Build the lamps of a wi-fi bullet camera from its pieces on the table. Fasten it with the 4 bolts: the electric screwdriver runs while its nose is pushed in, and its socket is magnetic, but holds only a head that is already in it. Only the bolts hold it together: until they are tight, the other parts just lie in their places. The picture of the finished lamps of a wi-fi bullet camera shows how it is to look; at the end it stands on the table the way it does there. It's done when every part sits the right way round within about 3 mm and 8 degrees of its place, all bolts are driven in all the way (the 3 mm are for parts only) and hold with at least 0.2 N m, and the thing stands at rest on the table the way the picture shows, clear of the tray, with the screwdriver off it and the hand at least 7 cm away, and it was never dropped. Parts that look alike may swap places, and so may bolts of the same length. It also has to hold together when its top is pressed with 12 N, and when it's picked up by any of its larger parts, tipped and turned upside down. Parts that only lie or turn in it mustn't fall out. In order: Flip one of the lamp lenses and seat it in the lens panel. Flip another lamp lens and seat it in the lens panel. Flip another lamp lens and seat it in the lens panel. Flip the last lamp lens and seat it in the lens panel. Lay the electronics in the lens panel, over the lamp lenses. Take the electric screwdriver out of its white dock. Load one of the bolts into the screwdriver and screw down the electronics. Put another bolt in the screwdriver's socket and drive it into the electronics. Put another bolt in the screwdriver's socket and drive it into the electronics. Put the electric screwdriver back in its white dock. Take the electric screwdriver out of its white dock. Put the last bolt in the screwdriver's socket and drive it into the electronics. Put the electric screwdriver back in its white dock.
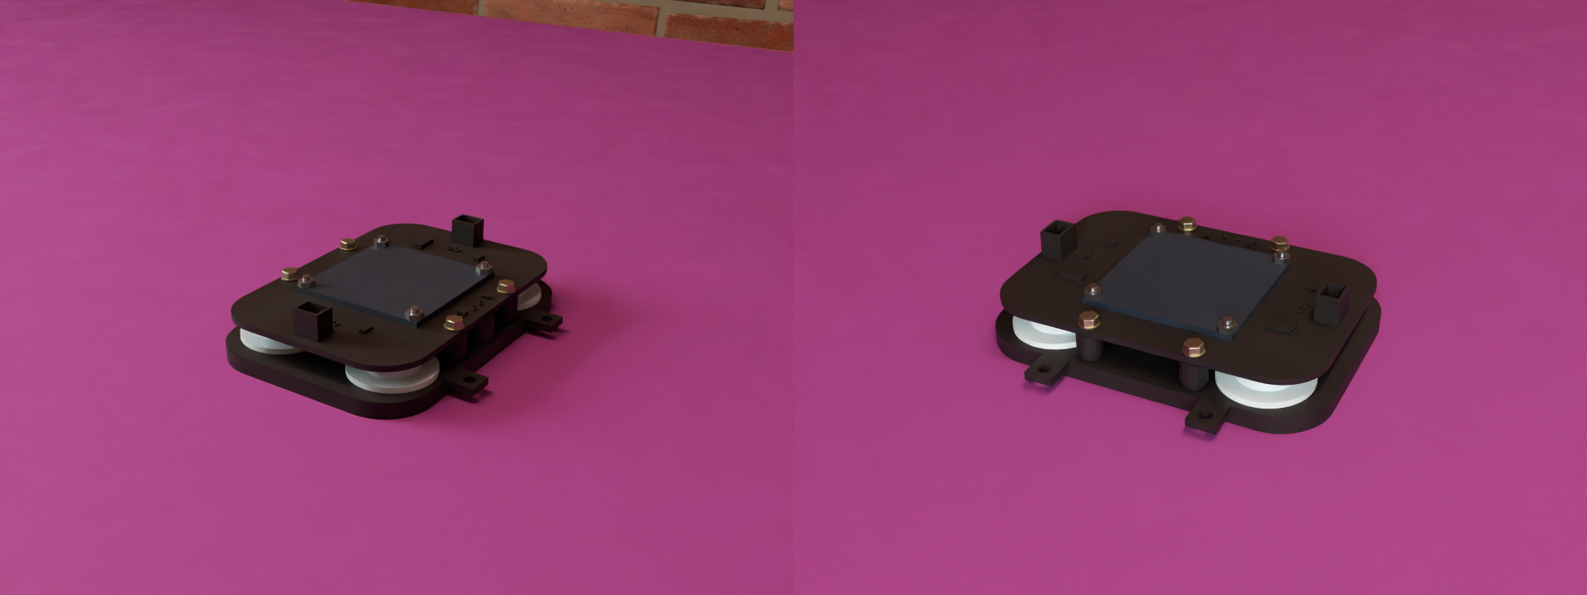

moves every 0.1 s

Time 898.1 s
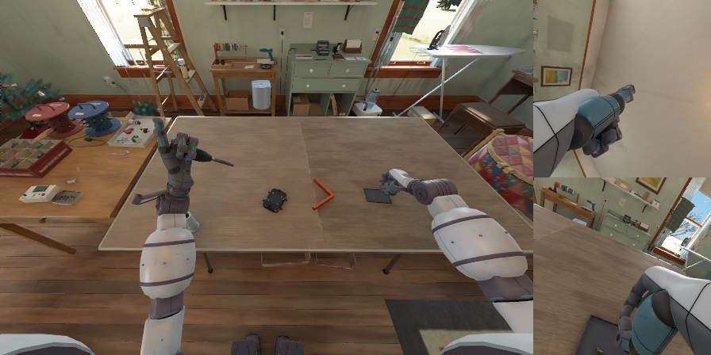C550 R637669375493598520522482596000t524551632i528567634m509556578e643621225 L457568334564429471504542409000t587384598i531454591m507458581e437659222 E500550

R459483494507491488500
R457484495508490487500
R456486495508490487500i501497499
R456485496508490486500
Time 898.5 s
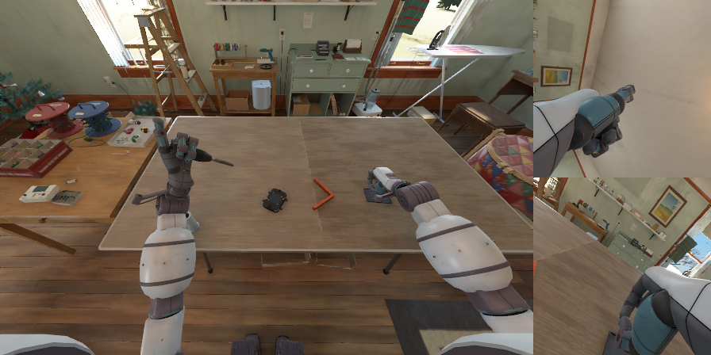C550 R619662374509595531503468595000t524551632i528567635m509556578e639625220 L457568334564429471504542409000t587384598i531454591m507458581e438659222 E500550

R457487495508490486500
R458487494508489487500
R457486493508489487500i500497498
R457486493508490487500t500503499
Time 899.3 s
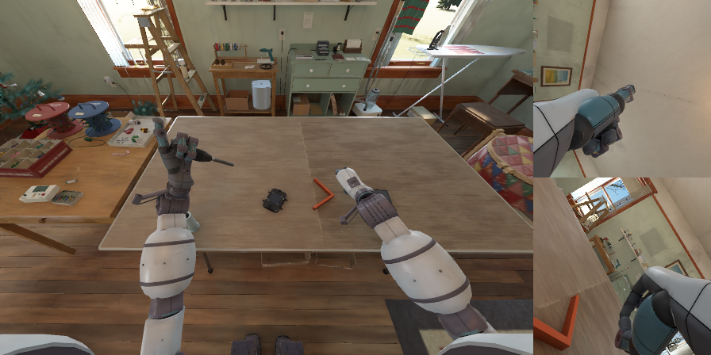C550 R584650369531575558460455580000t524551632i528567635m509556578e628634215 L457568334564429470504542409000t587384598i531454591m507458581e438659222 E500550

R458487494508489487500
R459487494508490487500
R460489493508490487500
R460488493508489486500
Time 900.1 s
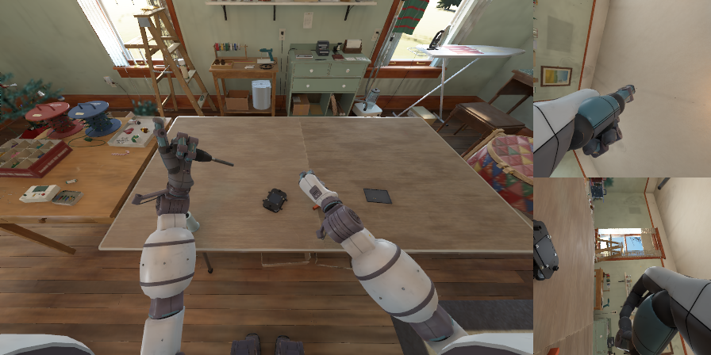C550 R549638365534544583422464551000t524551632i528567635m509556578e622639219 L457568334564429470504542409000t587384598i531454591m507458581e438659222 E500550

R462492498508490487500
R462491497507490487500
R462491495507489487500
R462491495508489486500
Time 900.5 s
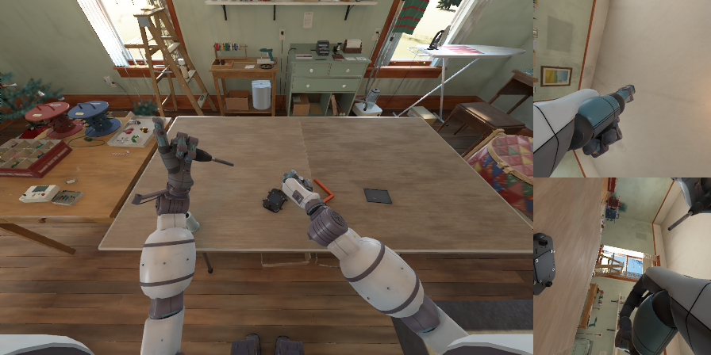C550 R532634364528527592409476535000t524551632i528567635m509556578e621639226 L457568334564429470504542409000t587384598i531454591m507458581e438659222 E500550

R463491496508489486500
R464490497508489487500
R465491498508489487500
R464491499507489487500t501503499
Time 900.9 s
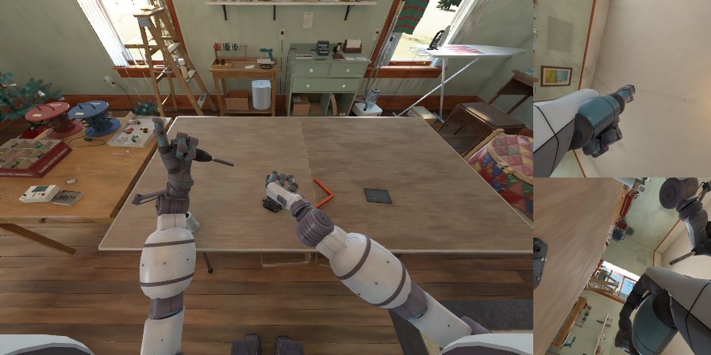C550 R516629363518511598402493519000t524551632i528567635m509556578e621638236 L457568334564429470504542409000t587384598i531454591m507458581e438659222 E500550

R464489500507489486500
R463489499507489486500
R463490497508489487500
R464490497508490487500t501504498 Lm501498495
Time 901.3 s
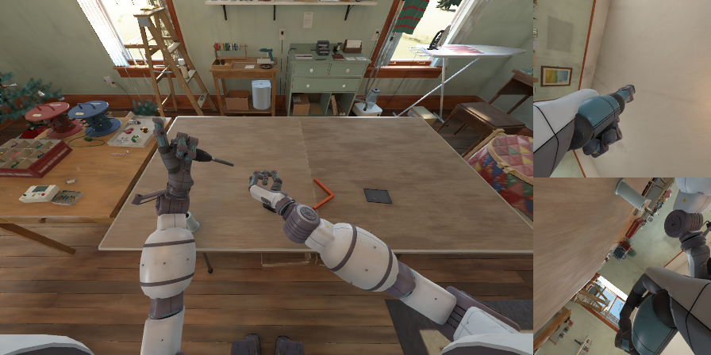C550 R499624362504497600401512504000t524551633i528567635m509556578e621634251 L457568334564429470504542409000t587384598i531454591m507458581e438659222 E500550

R465490498507490487500
R466488498506490488500
R469488498505491489500
R473486496504494492500
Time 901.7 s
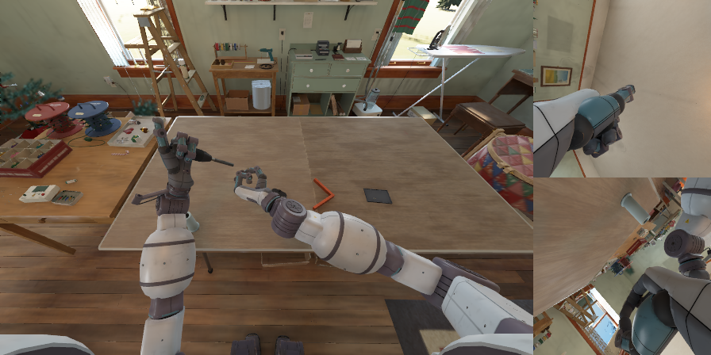C550 R485618361490488599405529494000t524551632i528567634m509556578e619629267 L457568334564429470504542409000t587384598i531454591m507458581e438659222 E500550

R478485494502496496500e493490526
R484486493501498498500
R489488494500499499500
R493492495
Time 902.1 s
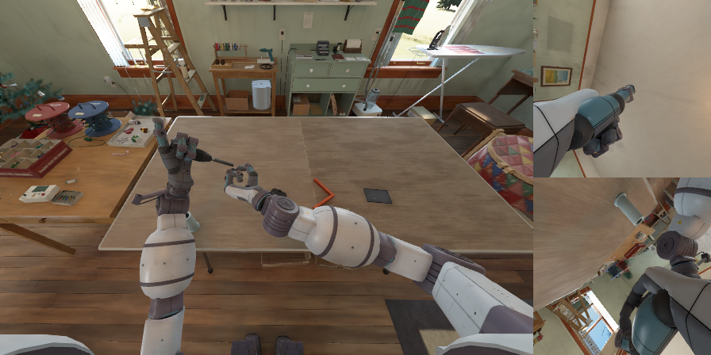C550 R478613359487487598406532492000t524551632i528567634m509556578e616627275 L457568334564429471504542409000t587384598i531454591m507458581e438659222 E500550

R496495497
hold
hold
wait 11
R499500499
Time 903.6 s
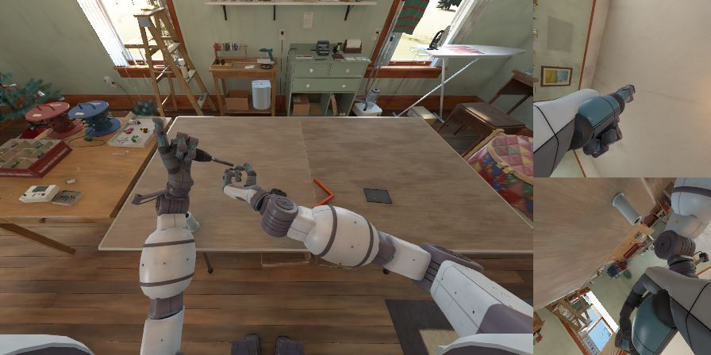C550 R477612358487487598406532492000t524551632i528567634m509556578e615626276 L457568334564429471504542409000t587384598i531454591m507458581e438659222 E500550

R499499498501500499500
R498498497
R498498498501500499500
R499499499500500499500
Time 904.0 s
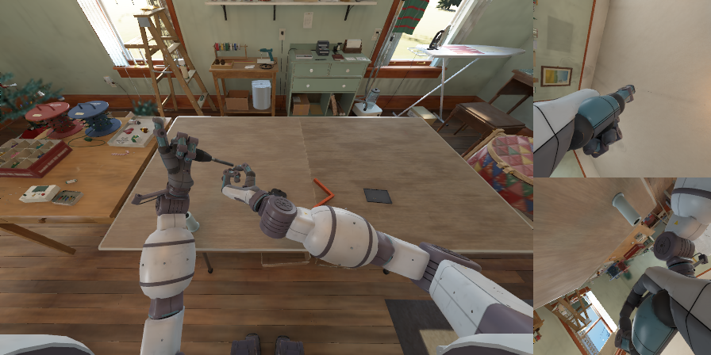C550 R476612357487486598406533492000t524551632i528567634m509556578e614627277 L457568334564429471504542409000t587384598i531454591m507458581e438659222 E500550

hold
hold
hold
R500500499
hold
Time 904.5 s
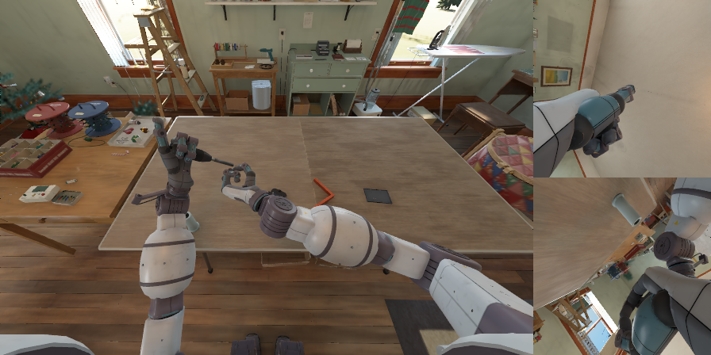C550 R476612357487486598406533492000t524551632i528567634m509556578e614626277 L457568334564429471504542409000t587384598i531454591m507458581e437659222 E500550

hold
hold
Ri500497499
hold
hold
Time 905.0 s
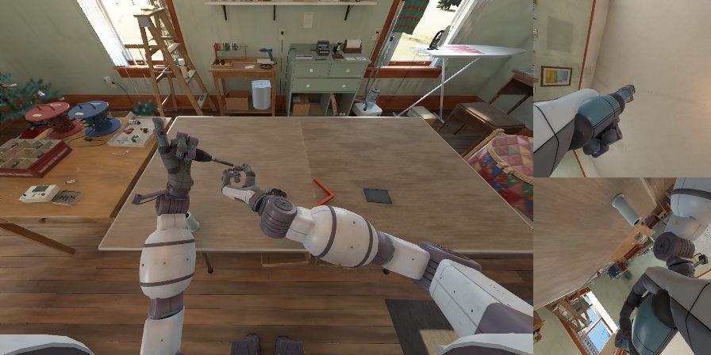C550 R476612357487486598406533492000t524551632i528567635m509556578e614626277 L457568334564429471504542409000t587384598i531454591m507458581e438659222 E500550

hold
hold
R499498499
R498497499
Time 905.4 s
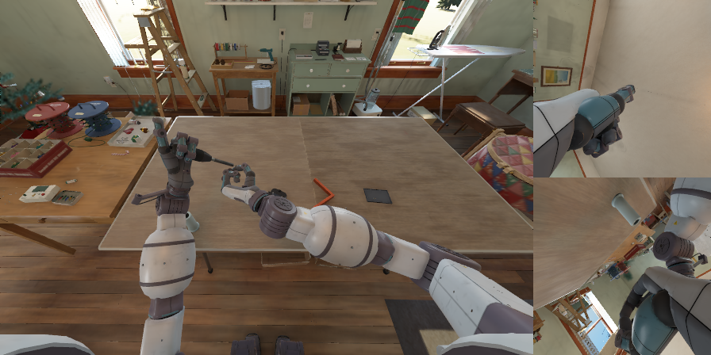C550 R476611357487486598406533492000t524551632i528567635m509556578e614626277 L457568334564429471504542409000t587384598i531454591m507458581e437659222 E500550

R497496499
R497496499501500500500
R498497499
R499498499
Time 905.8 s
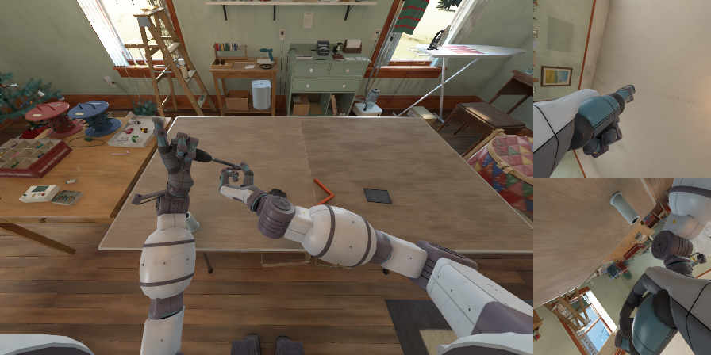C550 R475610357487485598406534492000t524551632i528567635m509556578e613627278 L457568334564429471504542409000t587384598i531454591m507458581e438659222 E500550

R498498499
R498498500
R498499500
R498500500
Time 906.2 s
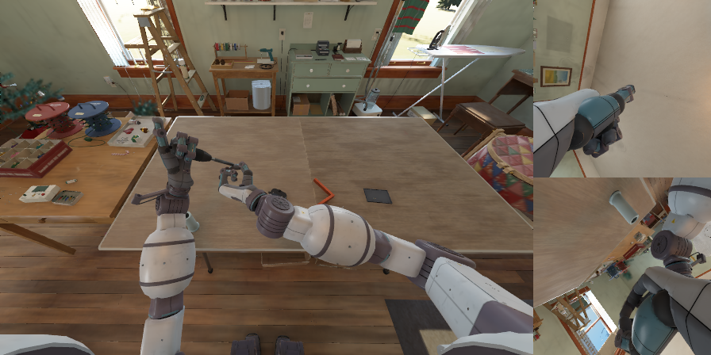C550 R474609357487485598406534492000t524551633i528567635m509556578e613627279 L457568334564429470504542409000t587384598i531454591m507458581e438659222 E500550

R498500499 Li501500495
R498500498
R498500498500500499500
R499500499500500498500 Li500500495m500498495
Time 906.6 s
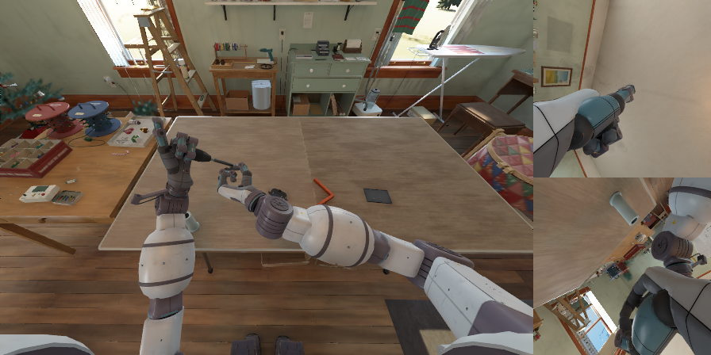C550 R474610356486485598406535492000t525551633i528567635m509556578e612627279 L457568334565429471504542409000t587384598i531454591m507458581e437659222 E500550

R499499500500501497500
R499499501501501496500
R499498500501502495500
R500498499501502494500 Lm500498495
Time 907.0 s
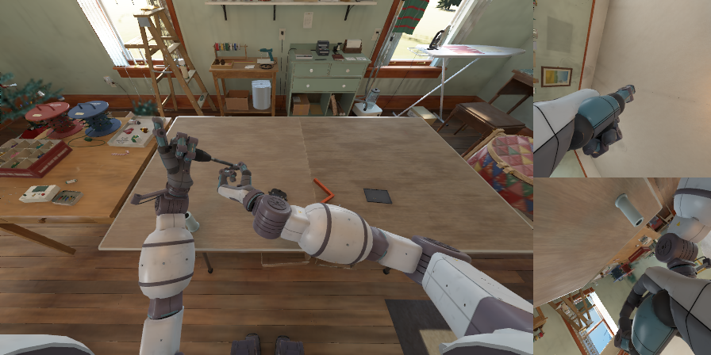C550 R474609356488485598409541495000t525551633i528567635m509556578e611626281 L457568334565430471504542409000t587384598i531455591m507458581e437659222 E500550

R500498499501502493500t500504498
R500497499501503492500
R499497499501503492500
R498497499501502493500
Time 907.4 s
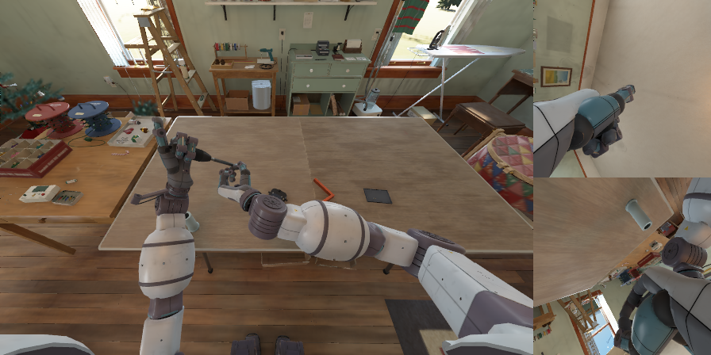C550 R474609356489484598414551499000t525551633i528566635m509556578e609624286 L457568334564429471504542409000t587384598i531455591m507458581e437659222 E500550

R498496498501501496500
R497496498501501498500t499504498
R497496498
R497496498500500499500
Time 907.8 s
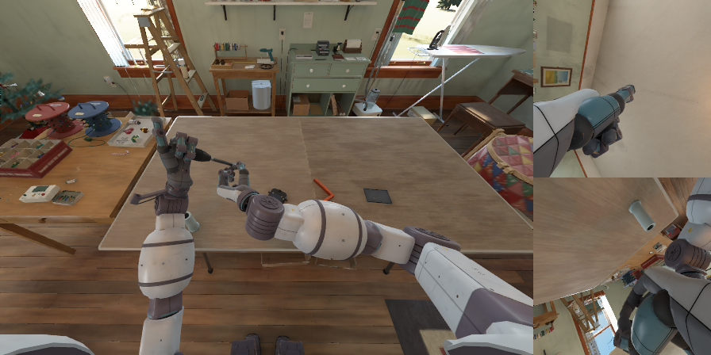C550 R473608356490484598416554500000t526551633i528566635m509556578e607623287 L457568334565430471504542409000t587384598i531455591m507458581e437659222 E500550

R498496498500500499500
R498495498i501496498
hold
R499495498t499503499i500497499m500499501
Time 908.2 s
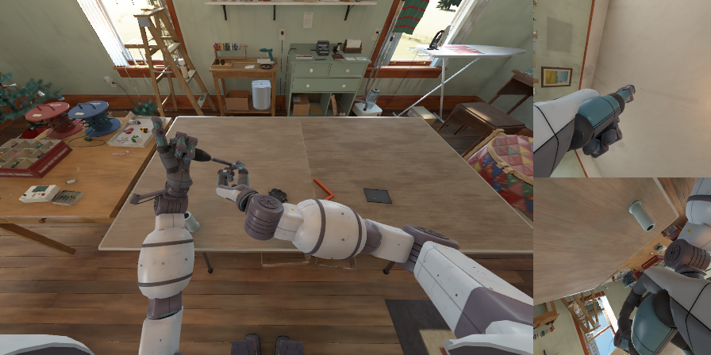C550 R473608356490484598416555500000t526551633i528566635m509556578e607623288 L457568334565430471504542409000t587384598i531455591m507458581e437659222 E500550

Ri500498499m500499502
R499498499m500499503
R498499499
Rm500500502
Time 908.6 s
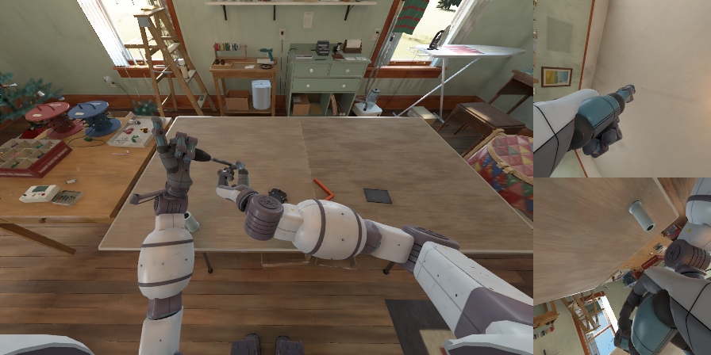C550 R473608356490484598416554500000t525551633i528566635m509555581e607623288 L457568334565430471504542409000t587384598i531455591m507458581e437659222 E500550

hold
R498497499m500500501
hold
hold
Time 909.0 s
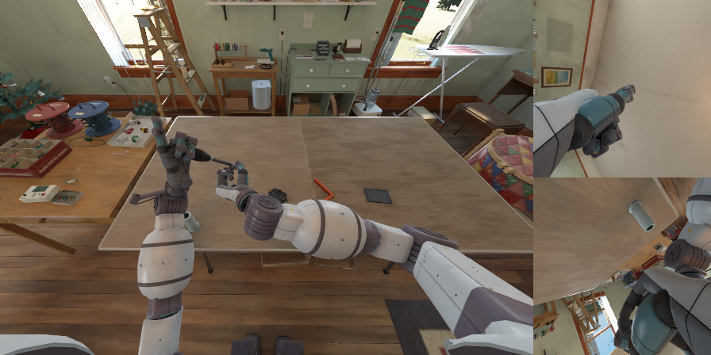C550 R473608356490484598416555500000t525551633i528566635m509555582e607623288 L457568334565430471504542409000t587384598i531455591m507458581e437659222 E500550

hold
hold
hold
hold
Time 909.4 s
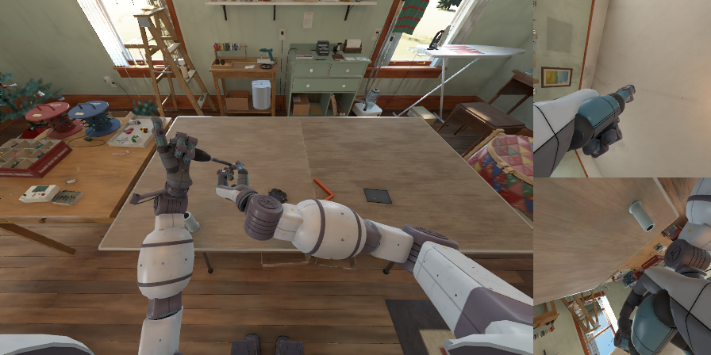C550 R473608356490484598416555500000t525551633i528566635m509555582e607623288 L457568334565430471504542409000t587384598i531455591m507458581e436659222 E500550

hold
hold
hold
R499498499
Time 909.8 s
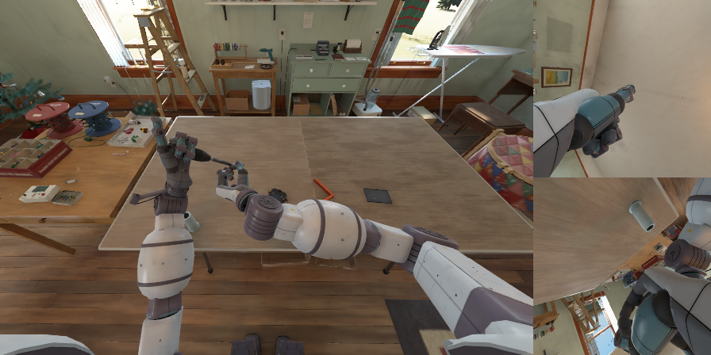C550 R473608356490484598416555500000t525551633i528566635m509555582e607623288 L457568334565430471505542409000t587384598i531455591m507458581e436659222 E500550

R500498499
R501499500
R503502501
R505504502
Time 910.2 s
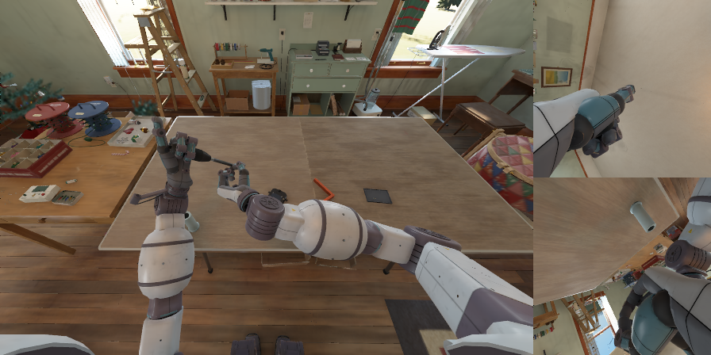C550 R474609356489484598416554500000t525551633i528566635m509555582e608623288 L457568334565430471504542409000t587384598i531455591m507458581e437659222 E500550

R506504503
R507506504 Lm500498495
R508508504m500500501
R508508504
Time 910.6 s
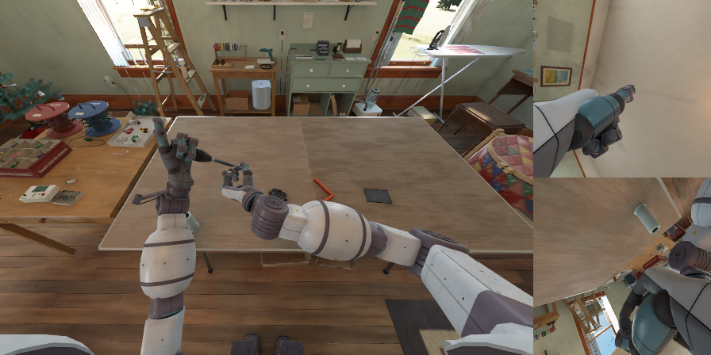C550 R477612358490484598416554500000t524552633i528565634m509555583e611623286 L457568334564429470504542409000t587384598i531455591m507458580e438659222 E500550

R506506503t501503498i501497499m500500499 Lm501498495
R503504502t501504498m500500498
R498498499m500501497
Ri500497499
